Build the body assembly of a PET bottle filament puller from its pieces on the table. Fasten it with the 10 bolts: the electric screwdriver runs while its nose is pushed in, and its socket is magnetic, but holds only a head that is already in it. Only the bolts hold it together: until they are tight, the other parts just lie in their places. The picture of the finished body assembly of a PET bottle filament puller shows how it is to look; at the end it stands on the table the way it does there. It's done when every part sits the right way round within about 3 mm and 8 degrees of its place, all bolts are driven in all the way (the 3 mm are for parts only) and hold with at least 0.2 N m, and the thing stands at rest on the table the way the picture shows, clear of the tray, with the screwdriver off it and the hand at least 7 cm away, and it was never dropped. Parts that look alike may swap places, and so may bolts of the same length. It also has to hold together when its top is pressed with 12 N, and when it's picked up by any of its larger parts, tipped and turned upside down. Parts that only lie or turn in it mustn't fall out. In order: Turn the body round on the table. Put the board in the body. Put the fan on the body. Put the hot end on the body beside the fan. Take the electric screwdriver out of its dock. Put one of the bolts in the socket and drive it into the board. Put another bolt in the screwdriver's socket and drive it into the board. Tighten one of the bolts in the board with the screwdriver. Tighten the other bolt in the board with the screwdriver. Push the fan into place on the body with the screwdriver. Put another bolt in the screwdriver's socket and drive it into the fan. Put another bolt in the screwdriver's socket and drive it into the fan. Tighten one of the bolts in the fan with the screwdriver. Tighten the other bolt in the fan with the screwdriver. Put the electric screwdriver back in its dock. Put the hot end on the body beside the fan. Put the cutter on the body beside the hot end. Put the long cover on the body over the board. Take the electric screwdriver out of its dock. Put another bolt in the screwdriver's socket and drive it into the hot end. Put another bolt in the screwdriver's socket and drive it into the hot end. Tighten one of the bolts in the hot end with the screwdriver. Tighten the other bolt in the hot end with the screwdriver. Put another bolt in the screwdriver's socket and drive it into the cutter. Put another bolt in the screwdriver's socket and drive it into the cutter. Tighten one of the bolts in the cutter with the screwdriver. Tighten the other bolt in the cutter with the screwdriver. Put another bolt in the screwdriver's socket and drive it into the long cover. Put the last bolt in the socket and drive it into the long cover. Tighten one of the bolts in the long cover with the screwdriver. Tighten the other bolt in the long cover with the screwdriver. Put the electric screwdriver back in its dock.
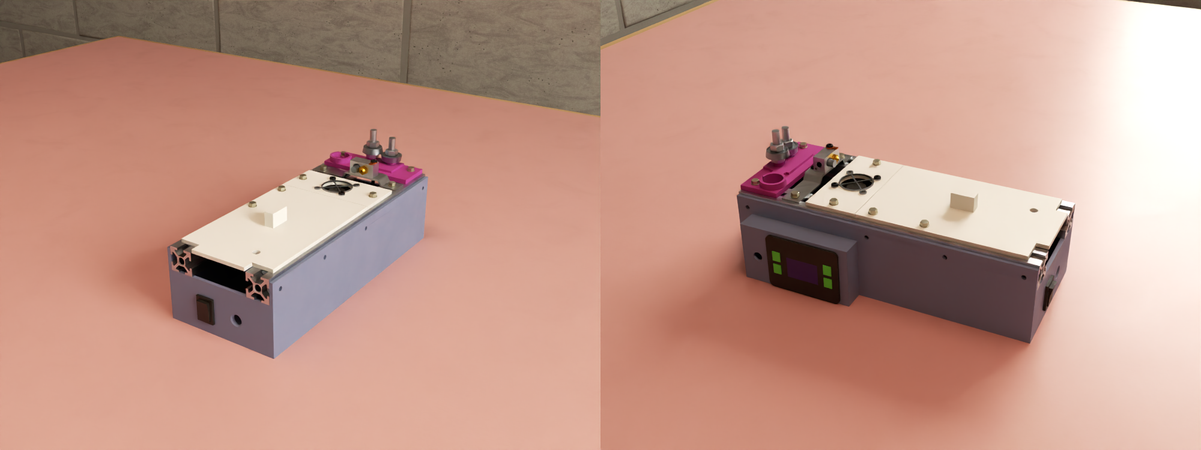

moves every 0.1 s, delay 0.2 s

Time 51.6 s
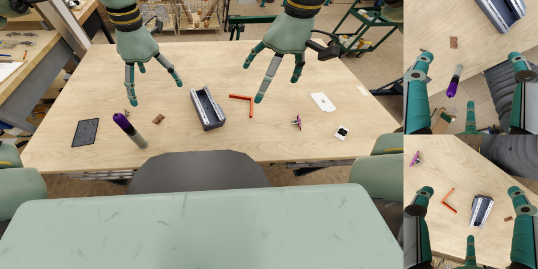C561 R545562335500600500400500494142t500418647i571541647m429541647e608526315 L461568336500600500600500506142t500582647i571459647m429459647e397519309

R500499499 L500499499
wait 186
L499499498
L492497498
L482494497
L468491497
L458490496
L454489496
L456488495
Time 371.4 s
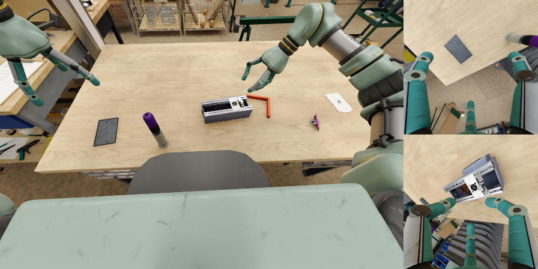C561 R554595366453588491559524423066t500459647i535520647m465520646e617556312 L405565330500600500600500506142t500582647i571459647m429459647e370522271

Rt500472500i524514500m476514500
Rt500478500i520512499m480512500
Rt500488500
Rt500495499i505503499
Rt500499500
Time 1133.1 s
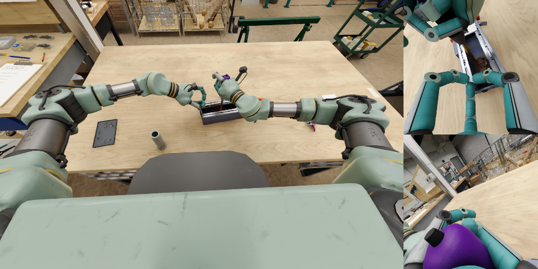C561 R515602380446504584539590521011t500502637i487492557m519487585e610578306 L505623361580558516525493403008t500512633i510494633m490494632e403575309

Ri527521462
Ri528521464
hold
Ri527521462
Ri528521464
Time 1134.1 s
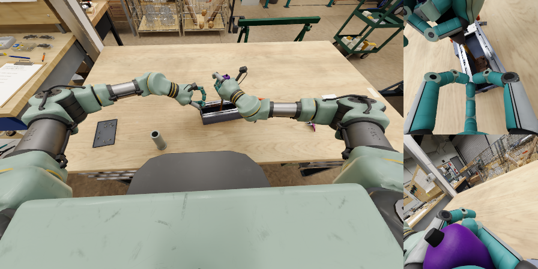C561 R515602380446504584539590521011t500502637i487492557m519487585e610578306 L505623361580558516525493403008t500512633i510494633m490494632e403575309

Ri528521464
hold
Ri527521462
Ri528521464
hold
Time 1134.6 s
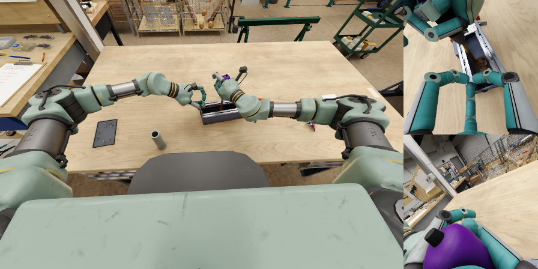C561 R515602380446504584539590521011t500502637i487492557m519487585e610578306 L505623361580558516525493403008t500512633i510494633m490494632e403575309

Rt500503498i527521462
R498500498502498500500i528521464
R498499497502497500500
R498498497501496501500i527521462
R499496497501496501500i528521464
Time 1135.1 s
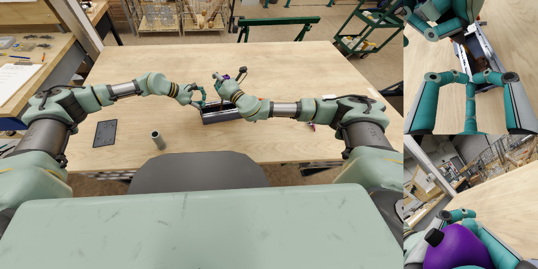C561 R515602380445504584539589521011t500502636i487492557m519487585e610578306 L505623361580558516525493403008t500512633i510494633m490494632e403575309

R500491496
R500487496i527521462
R500486497i528521464
Rt500503499
Ri527521462
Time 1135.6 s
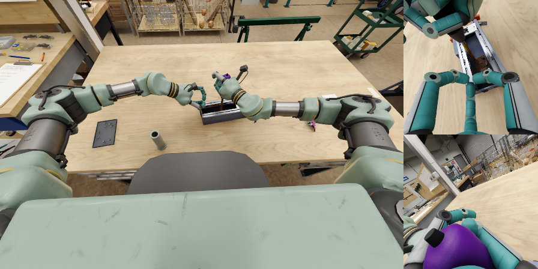C561 R515600378442503581538590523011t500503636i487492557m519487585e611577305 L505623361580559516525493403008t500512633i510494633m490494632e403575309

Ri528521464
hold
Ri527521462
Ri528521464
hold
Ri527521462
Ri528521464
hold
Ri527521462
Ri528521464
hold
Ri527521462
Rt500502499i528521464
hold
Ri527521462
Ri528521464
hold
Ri526521462
Ri528521464
hold
Ri527521462
Ri528521464
hold
Ri526521462
Ri528521464
hold
Ri526521462
Ri528521464
hold
Ri527521462
Ri528521464
hold
Ri526521462
Ri528521464
hold
Ri526521462
Ri528521464
hold
Ri526521462
Ri528521464
hold
Ri527521462
Ri528521464
Rt500503498
Ri526521462
Rt500503499i528521464
hold
Ri526521462
Ri528521464
hold
Rt500503498i526521462
Ri528521464
hold
Ri526521462
Ri528521464
hold
Ri526521462
Ri528521464
hold
Rt500502499i526521462
Ri528521464
R499496498
R498489497i526521462
R493485494499501499500i528521464
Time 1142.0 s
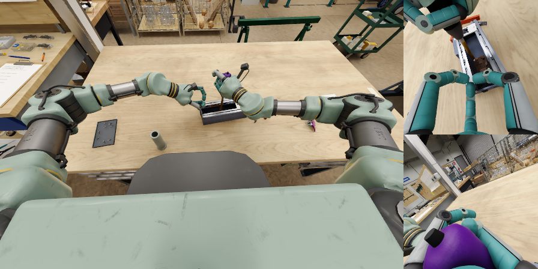C561 R515598378442502581537590524011t500502637i487492557m519487585e611576305 L504623361580559516525493403008t500512633i510494633m490494632e403575309

R484488486499502499500
R475495480498503499500i527521462 L497500498
R473500478498503499500i528521464e478508513 L492503497
R478503482499503498500 L485507495
R487506489499502499500i526521462 L481510494
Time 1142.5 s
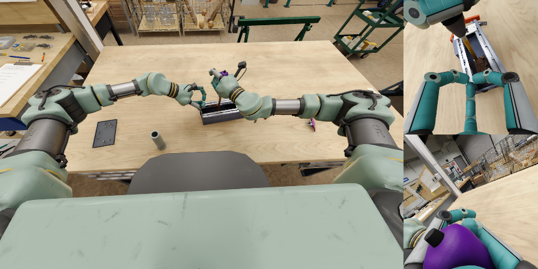C561 R510595374443503582538590523011t500502637i487492557m519487585e609576307 L504624361580559516525493403008t500512633i510494633m490494632e403575309

R494508495i528521464 L480511494
R498505498 L483509495
Ri526521462 L488507497
Ri528521464 L494503498
hold
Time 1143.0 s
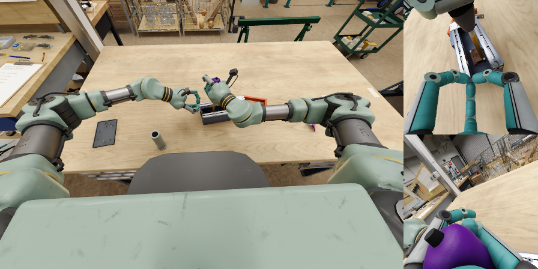C561 R504598370446504584539590521011t500502637i487492557m519487585e604580309 L497628359580558516525493403008t500512633i510494633m490494632e398578305

Ri527521462
Ri528521464
hold
Ri526521462
Ri528521464
hold
Ri526521462
Ri528521464
Rt500503499
Ri527521462
Ri528521464
hold
Rt500504498i526521462
Rt500503498i528521464
hold
Ri526521462
Ri528521464
hold
Ri526521462
Ri528521464
hold
Ri526521462
Ri528521464
hold
Ri526521462
Ri528521464
hold
Ri526521462
Ri528521464
Rt500502499
Ri527521462
Ri528521464
hold
Ri526521462
Ri528521464
hold
R500500497i526521462
R500501496i528521464
R500502496
R500501497i527521462
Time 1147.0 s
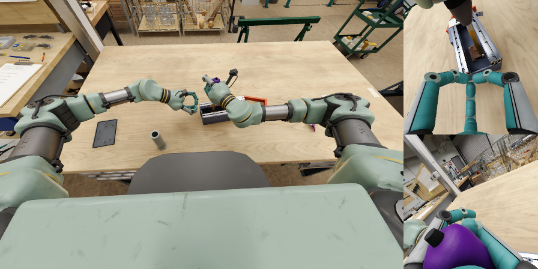C561 R504598370446504584539590521011t500502637i487492557m519487585e604580309 L495629359580558516525493403008t500512633i510494633m490494632e397578304

R500501498i528521464
R500501498
Ri526521462
R499500499i528521464
R499500500
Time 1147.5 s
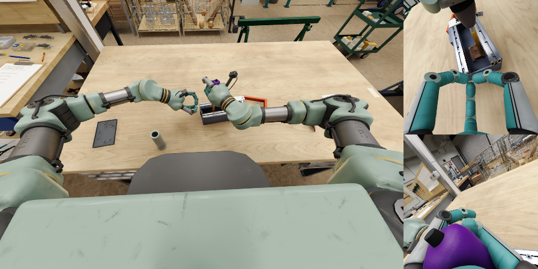C561 R504600369446504584539590521011t500502637i487492557m519487585e604581309 L495629359580558516525493403008t500512633i510494633m490494632e397578304

R499500501i527521462
R499501501i528521464
hold
R499502500t500503499i526521462
Ri528521464
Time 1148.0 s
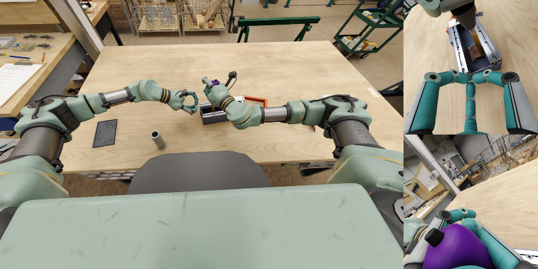C561 R504600370446505584540590520011t500502637i487492557m519487585e603581309 L495629359580558516525493403008t500512633i510494633m490494632e397578304

R500503499
Rt500504497i527521462
R500502499t500503498i528521464
R500502499
Ri526521462
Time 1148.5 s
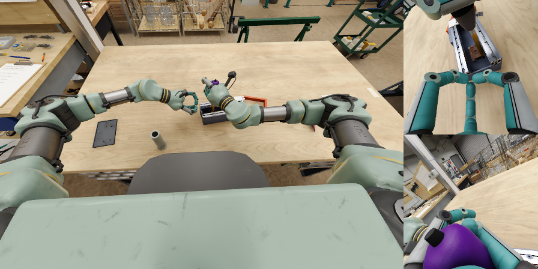C561 R504601370446506584540589519011t500502637i487492557m519487585e603581310 L495629359580558516525493403008t500512633i510494633m490494632e397579304

R499502499i528521464
R499501499
Ri527521462
R500501498i528521464
hold
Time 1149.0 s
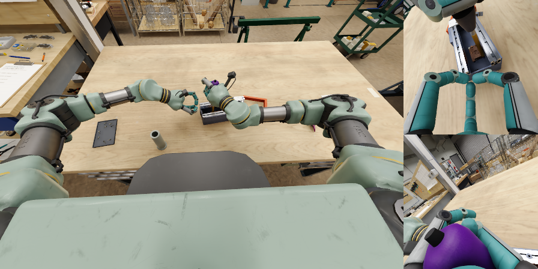C561 R503601370446506584540589519011t500502636i487492557m519487585e603581310 L495629359580558516525493403008t500512633i510494633m490494632e397579304

Ri526521462
R500501499t500503499i528521464
hold
Ri527521462
R500502499i528521464
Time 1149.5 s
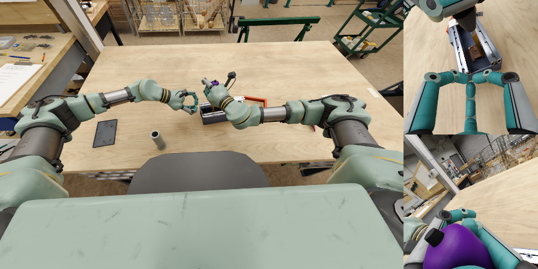C561 R504601370446506584540589519011t500502636i487492557m519487585e603581310 L495629359580558516525493403008t500512633i510494633m490494632e397579304

hold
Ri526521462
Rt500504497i528521464
Rt500503498
Ri527521462
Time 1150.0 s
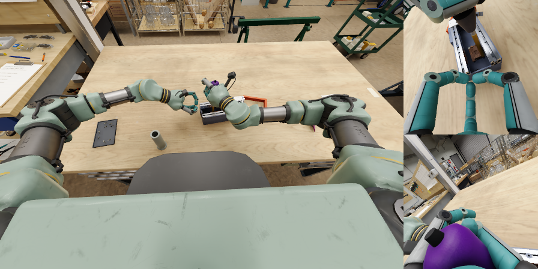C561 R504602370446506584540589519011t500502637i487492557m519487585e603581310 L495629359580558516525493403008t500512633i510494633m490494632e397579304

Ri528521464
hold
R500502499i527521462
Ri528521464
hold
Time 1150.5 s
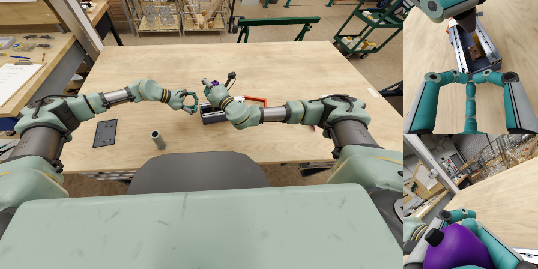C561 R504602370446506584540589519011t500503636i487492557m519487585e603581310 L495629359580558516525493403008t500512633i510494633m490494632e397579304

R500502499i527521462
Ri528521464
hold
R500502498i527521462
Ri528521464
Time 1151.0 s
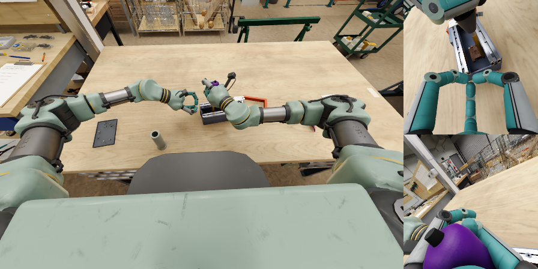C561 R504602370446507584540589519011t500503636i487492557m519487585e603582310 L495629359580558516525493403008t500512633i510494633m490494632e397579304

hold
R500502499i526521462
Rt500503499i528521464
hold
Ri527521462
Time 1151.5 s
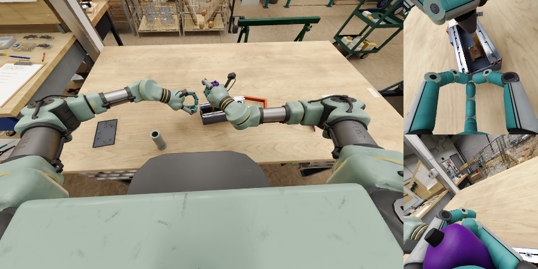C561 R504602370446506584540589519011t500502636i487492557m519487585e603582310 L495629359580558516525493403008t500512633i510494633m490494632e397579304

Ri528521464
hold
Ri527521462
Ri528521464
Rt500504498
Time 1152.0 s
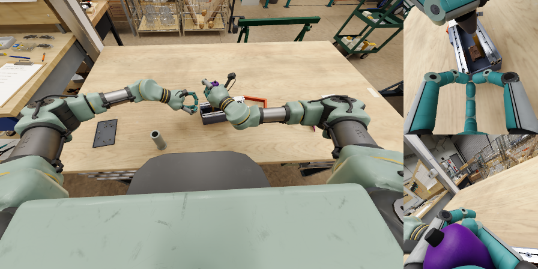C561 R504602370446506584540589519011t500502637i487492557m519487585e603582310 L495629359580558516525493403008t500512633i510494633m490494632e397579304

Rt500503498i527521462
Ri528521464
hold
Ri527521462
Ri528521464
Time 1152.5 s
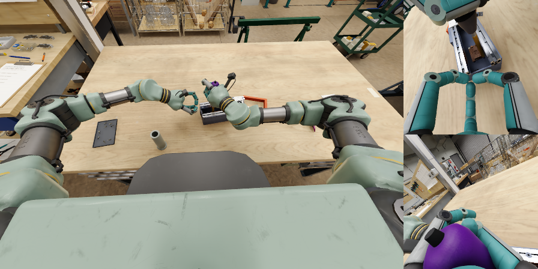C561 R504602370445506584540589520011t500503636i487492557m519487585e603582310 L495629359580558516525493403008t500512633i510494633m490494632e397579304

hold
Ri527521462
Ri528521464
hold
Ri527521462
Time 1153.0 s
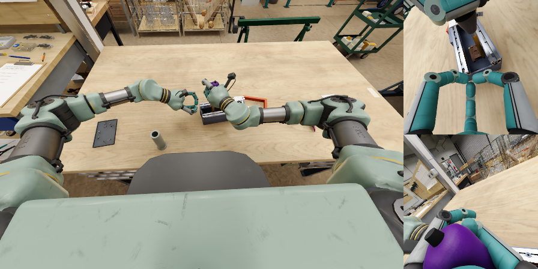C561 R504602370446506584540589519011t500503636i487492557m519487585e603582310 L495629359580558516525493403008t500512633i510494633m490494632e397579304

Ri528521464
hold
Ri527521462
Ri528521464
hold
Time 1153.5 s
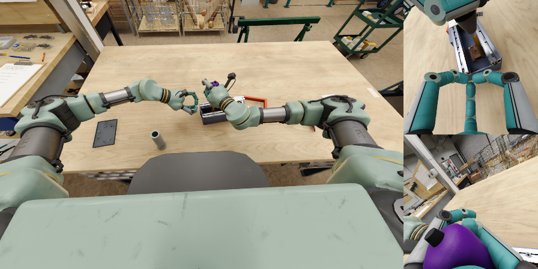C561 R504602370446506584540589519011t500503636i487492557m519487585e603582310 L495629359580558516525493403008t500512633i510494633m490494632e397579304

Ri527521462
Ri528521464
hold
Ri527521462
Ri528521464
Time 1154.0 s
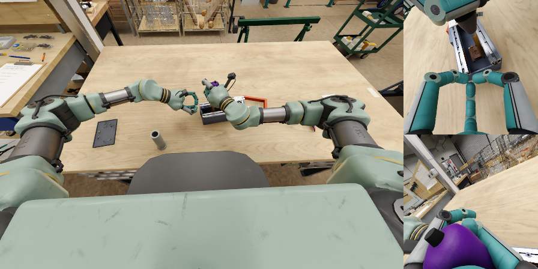C561 R504602370446506584540589519011t500503636i487492557m519487585e603582310 L495629359580558516525493403008t500512633i510494633m490494632e397579304

R499500498502498501500
R499498498502497501500i527521462
R499498498501496501500i528521464
R499497498501496501500
R500492498i527521462
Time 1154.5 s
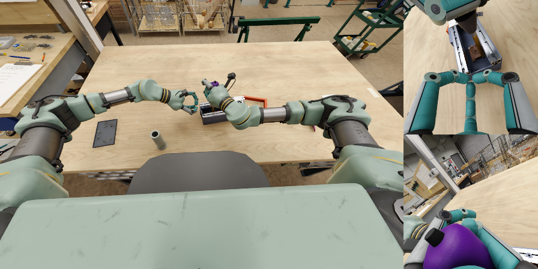C561 R503602370444506583540589520011t500503636i487492557m519487585e603581309 L495629359580558516525493403008t500512633i510494633m490494632e397579304

R501487498i528521464
R500486498
R500490498i526521462
Ri528521464
R500496499
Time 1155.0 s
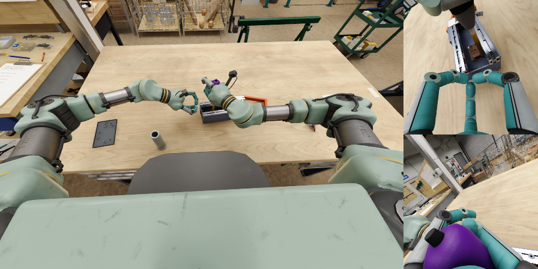C561 R503600369442505581538590522011t500503636i487492557m519487585e605580309 L495629359580558516525493403008t500512633i510494633m490494632e397578304

Ri526521462
Ri528521464
hold
Ri526521462
Ri528521464
hold
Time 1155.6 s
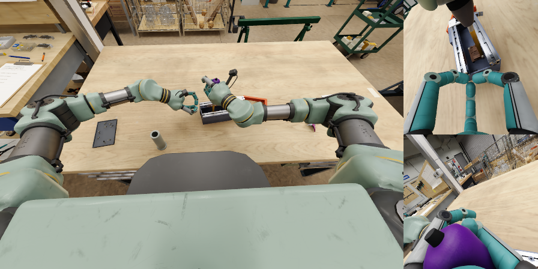C561 R503599369441504581538590523011t500502636i487492557m519487585e605579309 L495629359580558516525493403008t500512633i510494633m490494632e397578304

Ri526521462
Ri528521464
hold
Ri526521462
Ri528521464
hold
Ri526521462
Ri528521464
hold
Ri526521462
Ri528521464
hold
Ri526521462
Ri528521464
hold
Ri526521462
Ri528521464
hold
Ri526521462
Ri528521464
hold
Rt500502499i526521462
Ri528521464
hold
Ri526521462
Ri528521464
hold
Ri526521462
Ri528521464
hold
Ri526521462
Ri528521464
Rt500503499
Ri526521462
Ri528521464
hold
Ri526521462
Ri528521464
hold
Ri526521462
Rt500503498i528521464
hold
Rt500503499i526521462
Ri528521464
hold
Rt500503498i526521462
Rt500502498i528521464
hold
Ri526521462
Rt500503499i528521464
hold
Ri527521462
Ri528521464
hold
Ri526521462
Ri528521464
hold
Ri526521462
Ri528521464
Rt500504498
Rt500503499i526521462
Ri528521464
hold
Rt500503498i526521462
Ri528521464
hold
Ri526521462
Ri528521464
hold
Ri526521462
Ri528521464
Rt500502499
Ri526521462
Ri528521464
hold
Ri526521462
Ri528521464
hold
Ri526521462
Ri528521464
R500496499e498495503
R500487499i526521462
R500477499i528521464
R500467499
R500461499i526521462
R501457500i528521464
R504457501
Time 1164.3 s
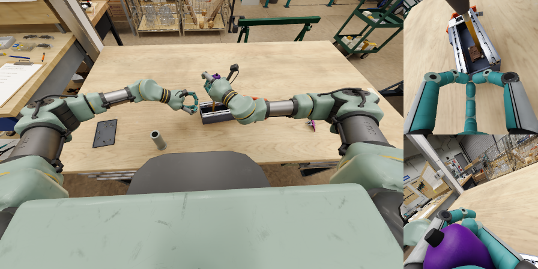C561 R503591369441504581538590523011t500502636i487492557m519487585e606572311 L495629359580558516525493403008t500512633i510494633m490494632e397578304

R515461503i526521462
R529468506500501499500i528521464e523471488 L501497499
R543478510500502500500 L506491500
R551487512500502500500i526521462 L514484501
R556496514500502500500i528521464 L524477503
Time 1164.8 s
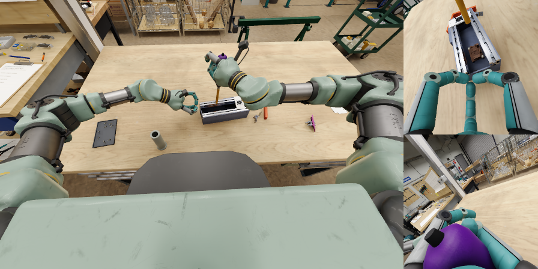C561 R508575371442504581539589523011t500502636i487492557m519487585e611562310 L495629359580558516525493403008t500512633i510494633m490494632e397578304

R557502514e532496467 L533474506
R555508515500502500500i526521462 L541476507
R551512514i528521464 L546481509
R544514512 L544490509e539493520
R537515509500501499500i527521462 L538498508
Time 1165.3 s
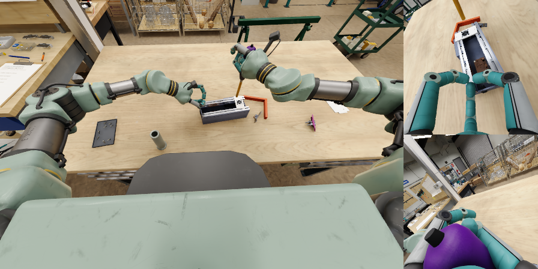C561 R535574378445503583539590522011t500502636i486492557m519487585e628559293 L509620362580559516525493403008t500512633i510494633m490494632e407572312

R527513507i528521464 L528504506
R518510504500501500500 L519506503
R508505502i526521462 L509504501
Ri528521464
hold
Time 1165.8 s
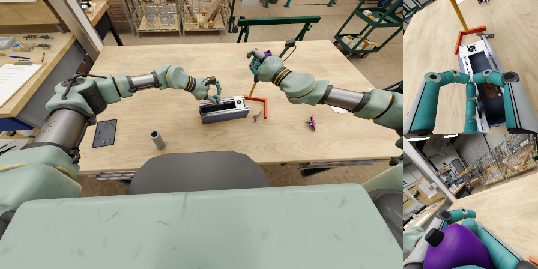C561 R548580382446503584539589522011t500502636i487492557m519487585e631563286 L522620365579559516524492403008t500512633i510494633m490494632e418572317

Ri526521462
Ri528521464
R500498499 L500498498
Rt500503499i527521462
Ri528521464
hold
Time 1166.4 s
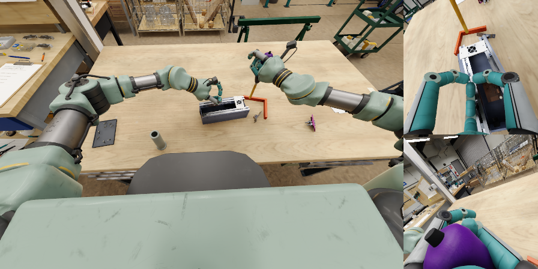C561 R549581383446502584538590522011t500502637i487492557m519487585e631564286 L523620366579559516525493403008t500512633i510494633m490494632e419573317

Ri526521462
Ri528521464
hold
Rt500504498i526521462
Rt500503498i528521464
hold
Ri526521462
Ri528521464
hold
Ri526521462
Ri528521464
hold
Ri526521462
Ri528521464
hold
Ri526521462
Ri528521464
hold
Ri526521462
Rt500502499i528521464
hold
Ri526521462
Ri528521464
hold
Ri526521462
Ri528521464
hold
Ri526521462
Ri528521464
hold
Ri526521462
Ri528521464
hold
Ri526521462
Ri528521464
hold
Ri527521462
Ri528521464
Rt500503499
Ri526521462
Ri528521464
hold
Rt500504498i526521462
Rt500503498i528521464
hold
Ri526521462
Ri528521464
hold
Ri526521462
Ri528521464
hold
Ri526521462
Ri528521464
hold
Ri526521462
Ri528521464
hold
Ri526521462
Ri528521464
hold
Ri526521462
Ri528521464
hold
Ri526521462
Rt500502499i528521464
hold
Ri526521462
Ri528521464
hold
Ri527521462
Ri528521464
hold
Ri526521462
Ri528521464
hold
Ri526521462
Ri528521464
hold
Rt500503499i527521462
Ri528521464
hold
Ri526521462
Ri528521464
hold
Ri526521462
Ri528521464
R497499499
R492504502i526521462
R487509505t500503498i528521464
R486512504
R489511502t500503499i526521462
R494507500i528521464
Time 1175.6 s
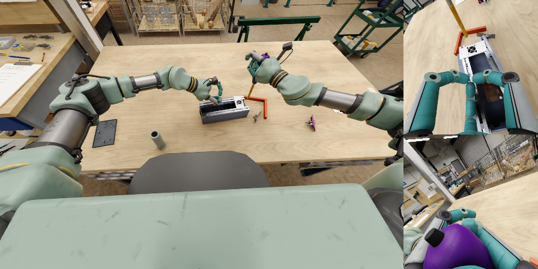C561 R547584384446502584538590522011t500502637i487492557m519487585e630566288 L523620366579559516525493403008t500512633i510494633m490494632e419573317

hold
Ri526521462
Rt500503498i528521464
hold
Ri526521462
Ri528521464
Rt500502499
Ri526521462
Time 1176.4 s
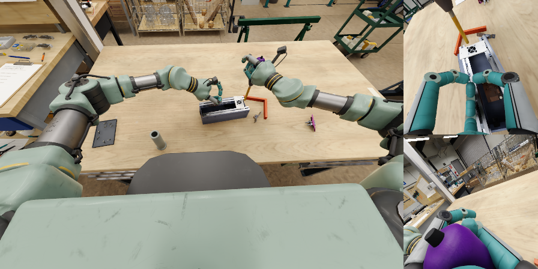C561 R545586385446502584538590522011t500502636i487492557m519487585e628568289 L524620366579559516525493403008t500512633i510494633m490494632e419572317

Ri528521464
hold
Ri526521462
Ri528521464
hold
Ri526521462
Ri528521464
hold
Ri526521462
Ri528521464
hold
Ri526521462
Ri528521464
hold
Ri527521462
Ri528521464
hold
Ri526521462
Ri528521464
hold
Ri526521462
Ri528521464
hold
Ri526521462
Ri528521464
hold
Ri527521462
Ri528521464
hold
Ri526521462
Ri528521464
Rt500503499
Ri526521462
Ri528521464
hold
Rt500504498i526521462
Rt500503498i528521464
hold
Ri526521462
Ri528521464
hold
Ri526521462
Ri528521464
hold
Ri526521462
Ri528521464
hold
Ri526521462
Ri528521464
hold
Ri526521462
Ri528521464
hold
Ri526521462
Ri528521464
hold
Ri526521462
Ri528521464
hold
R499502498t500502499i526521462
R498506498i528521464
R496507498e496503504
R495503499i527521462
R494499498500500499500i528521464
R493498498
R492498497i526521462
